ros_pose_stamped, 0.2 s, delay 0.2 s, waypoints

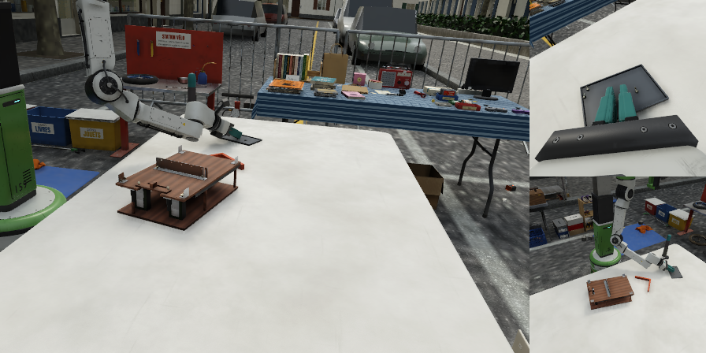R 754 256 786, 55 69 -47, 78 -63 0, 11. Base. Camera 1058 -1394 1266, -10 93 -36, 99 13 7
pose: {position: {x: 0.7543, y: 0.2564, z: 0.7859}, orientation: {x: -0.773, y: -0.371, z: -0.464, w: 0.222}}
gripper: {position: 0.0110}
base: {forward: 0.0000, left: 0.0000, turn_left: 0.000}

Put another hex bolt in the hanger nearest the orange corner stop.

pose: {position: {x: 0.7545, y: 0.2565, z: 0.7826}, orientation: {x: -0.774, y: -0.371, z: -0.463, w: 0.222}}
base: {forward: 0.0000, left: 0.0003, turn_left: 0.000}
